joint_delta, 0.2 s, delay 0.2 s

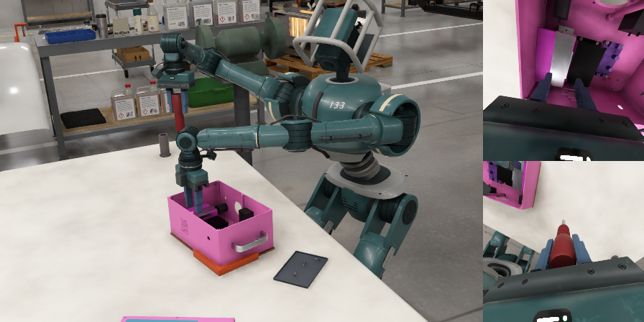R joints 133 60 -104 93 -67 110 5, 420 -341 328, 1 2 -100, 50 -87 -1, 34. L joints 95 -21 -101 31 -77 87 -133, 538 -121 104, 1 0 -100, 8 100 0, 43. Torso joints 289. Base. Camera 1348 1114 833, -58 -72 -38, -76 64 -5

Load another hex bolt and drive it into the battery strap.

R501499501500501501501466 L533507516506511528502468 B500500500
